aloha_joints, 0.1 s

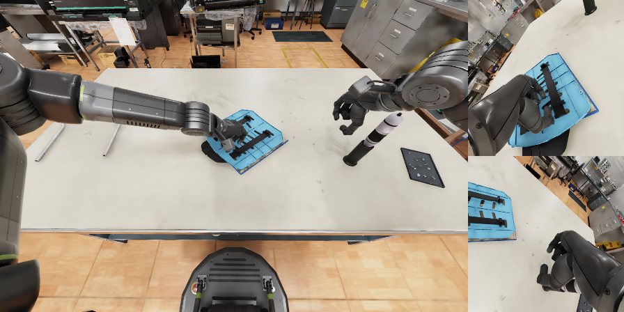R joints 94 69 -67 119 69 -81 48, 499 -299 932, 0 0 -100, 100 0 0, 16, tips 17 26 106, 17 69 108, 6 43 74, -10 40 66, -21 39 60. L joints 116 26 -122 105 65 -29 50, 524 0 804, 5 -6 -100, -67 74 -8, 9, tips 17 -30 106, 17 -64 108, 7 -43 74, -10 -40 66, -21 -39 59. Torso joints 179. Base. Camera 158 0 1250, 59 1 -81, 1 -100 0
[2.026, 0.456, -2.125, 1.825, 1.130, -0.501, 0.872, 0.09, 0.017, -0.030, 0.106, 0.017, -0.064, 0.108, 0.007, -0.043, 0.074, -0.010, -0.040, 0.066, -0.021, -0.039, 0.059, 1.634, 1.211, -1.175, 2.074, 1.200, -1.414, 0.841, 0.16, 0.017, 0.026, 0.106, 0.017, 0.069, 0.108, 0.006, 0.043, 0.074, -0.010, 0.040, 0.066, -0.021, 0.039, 0.060, 0.179, 0.000, 0.000, 0.000]

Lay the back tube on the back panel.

[2.041, 0.458, -2.117, 1.834, 1.141, -0.521, 0.885, 0.14, 0.017, -0.027, 0.106, 0.017, -0.067, 0.107, 0.007, -0.044, 0.073, -0.010, -0.040, 0.066, -0.021, -0.039, 0.058, 1.639, 1.178, -1.170, 2.043, 1.226, -1.397, 0.776, 0.13, 0.017, 0.029, 0.105, 0.017, 0.066, 0.107, 0.006, 0.043, 0.073, -0.010, 0.040, 0.065, -0.021, 0.039, 0.059, 0.179, 0.000, 0.000, 0.000]
